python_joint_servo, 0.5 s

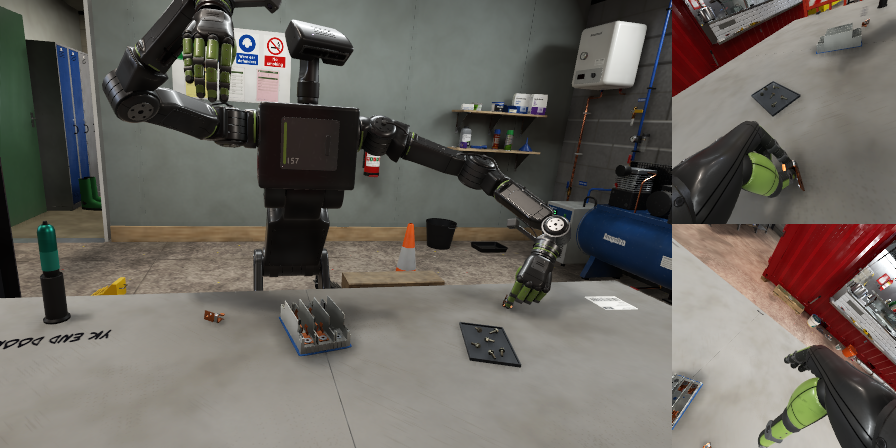R joints 102 39 -54 92 -110 109 -137, 515 -214 469, 0 0 -100, 100 0 0, 96, tips 15 -12 123, 21 106 124, 4 106 125, -13 107 122, -28 104 102. L joints 43 69 -63 56 132 -66 -69, 422 483 15, -19 -24 -95, -77 64 0, 0, tips 15 -35 124, 17 -54 126, 6 -44 64, -10 -41 57, -21 -41 52. Torso joints 403. Base. Camera 1237 -176 441, -94 22 -25, 21 98 6
right.servo_j([1.776, 0.688, -0.947, 1.602, -1.914, 1.895, -2.390])
right.gripper.move(0.096)
right.move_thumb(0.015, -0.012, 0.123)
right.move_index(0.021, 0.106, 0.124)
right.move_middle(0.004, 0.106, 0.125)
right.move_ring(-0.013, 0.107, 0.122)
right.move_little(-0.028, 0.104, 0.102)
left.servo_j([0.751, 1.207, -1.096, 0.972, 2.296, -1.144, -1.208])
left.gripper.move(0.000)
left.move_thumb(0.015, -0.035, 0.124)
left.move_index(0.017, -0.054, 0.126)
left.move_middle(0.006, -0.044, 0.064)
left.move_ring(-0.010, -0.041, 0.057)
left.move_little(-0.021, -0.041, 0.052)
torso.move(0.403)
base.move(0.000, 0.000, 0.000)

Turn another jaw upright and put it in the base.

left.servo_j([0.759, 1.275, -1.082, 1.089, 2.279, -1.115, -1.147])
left.move_thumb(0.017, -0.044, 0.121)
left.move_index(0.018, -0.045, 0.123)
left.move_middle(0.006, -0.045, 0.063)
left.move_ring(-0.011, -0.043, 0.055)
left.move_little(-0.021, -0.042, 0.051)
